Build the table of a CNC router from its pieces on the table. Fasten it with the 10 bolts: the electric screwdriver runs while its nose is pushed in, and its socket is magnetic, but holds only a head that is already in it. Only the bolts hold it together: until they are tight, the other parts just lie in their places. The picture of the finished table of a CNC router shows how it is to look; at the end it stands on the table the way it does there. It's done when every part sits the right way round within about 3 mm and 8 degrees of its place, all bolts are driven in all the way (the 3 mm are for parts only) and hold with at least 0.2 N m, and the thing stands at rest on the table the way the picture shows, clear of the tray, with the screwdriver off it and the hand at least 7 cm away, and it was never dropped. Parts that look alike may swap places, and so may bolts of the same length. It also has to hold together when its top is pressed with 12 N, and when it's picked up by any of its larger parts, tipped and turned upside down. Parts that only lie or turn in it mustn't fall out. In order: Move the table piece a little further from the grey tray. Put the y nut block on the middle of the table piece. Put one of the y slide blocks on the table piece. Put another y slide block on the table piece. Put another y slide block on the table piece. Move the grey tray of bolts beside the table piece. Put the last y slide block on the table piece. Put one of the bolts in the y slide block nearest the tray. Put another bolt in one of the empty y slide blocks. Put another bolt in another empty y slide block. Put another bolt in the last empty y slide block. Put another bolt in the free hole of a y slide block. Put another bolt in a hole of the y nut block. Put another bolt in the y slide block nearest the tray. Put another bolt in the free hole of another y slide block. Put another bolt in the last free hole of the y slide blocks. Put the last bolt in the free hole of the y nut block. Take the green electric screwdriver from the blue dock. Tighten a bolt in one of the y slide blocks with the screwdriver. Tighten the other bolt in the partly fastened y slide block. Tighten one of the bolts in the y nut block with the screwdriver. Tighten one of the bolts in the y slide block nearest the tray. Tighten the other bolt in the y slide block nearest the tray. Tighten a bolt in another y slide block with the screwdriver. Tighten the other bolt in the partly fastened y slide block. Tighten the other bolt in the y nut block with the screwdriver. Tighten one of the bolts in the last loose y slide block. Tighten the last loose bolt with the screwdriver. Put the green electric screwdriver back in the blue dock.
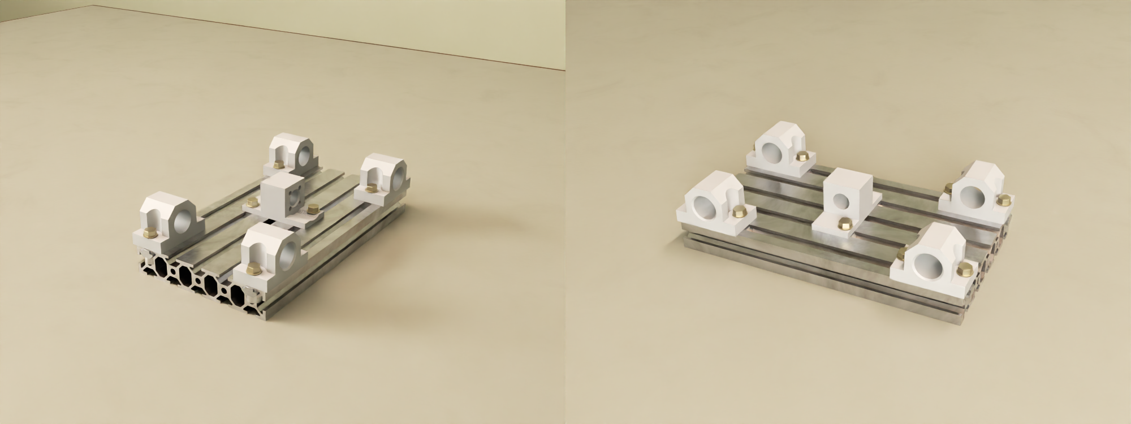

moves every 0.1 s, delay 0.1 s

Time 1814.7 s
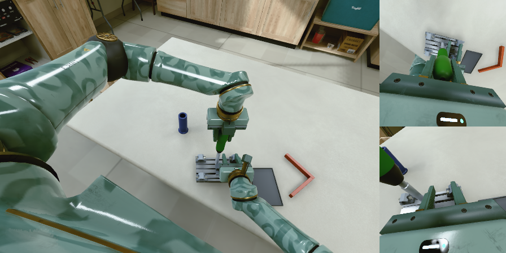C552 R540664345500546589600499500039e570603240 L527626340500600501600500500035e455552341

L474493505
L467498507
L465499507
L467500507
L471500506
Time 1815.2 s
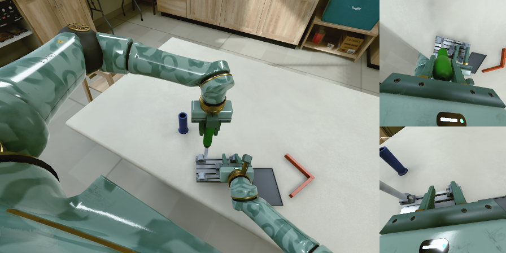C552 R540667342501546589600499500039e570605238 L512625341501600501600499500035e439552339

L477500505
L484500503
L492499501
hold
hold
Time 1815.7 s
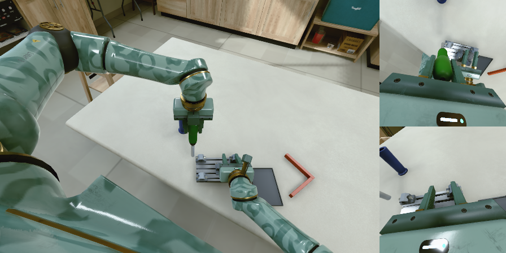C552 R540667342501546589600499500039e570605238 L503626343500600501600500500035e433551338

hold
hold
hold
hold
hold
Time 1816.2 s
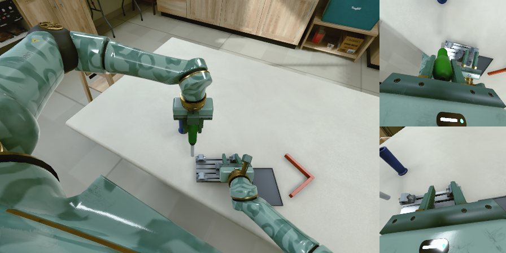C552 R540667342501546589600499500039e570605238 L503626343500600501600500500035e432551338

hold
hold
hold
hold
hold
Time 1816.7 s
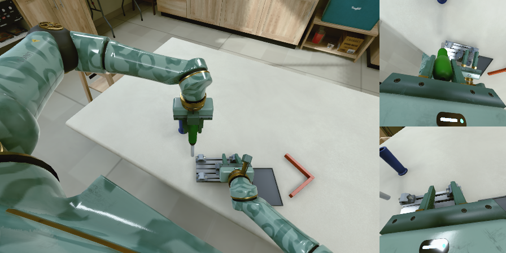C552 R540667342501546589600499500039e570605238 L503626343500600501600500500035e433551338

hold
hold
hold
hold
hold
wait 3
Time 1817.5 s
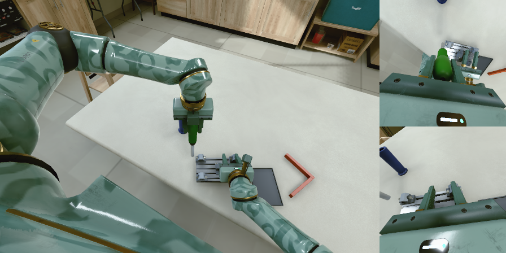C552 R540667342501546589600499500039e570605238 L503626343500600501600500500035e432551338

hold
hold
hold
hold
hold
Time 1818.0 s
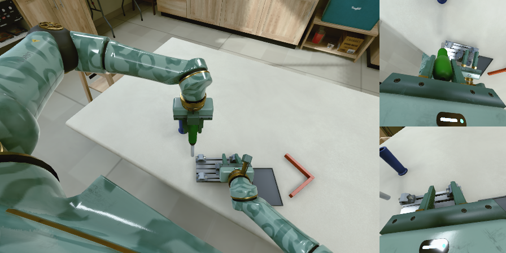C552 R540667342501546589600499500039e570605238 L503626343500600501600500500035e432551338

hold
hold
hold
hold
hold
hold
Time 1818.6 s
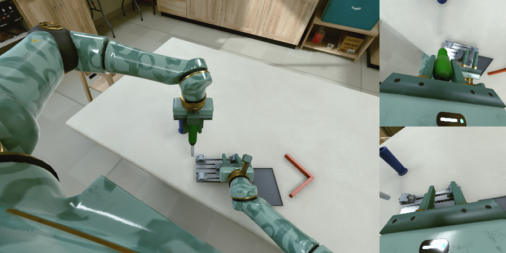C552 R540667342501546589600499500039e570605238 L503626343500600501600500500035e432551338

hold
hold
hold
hold
hold
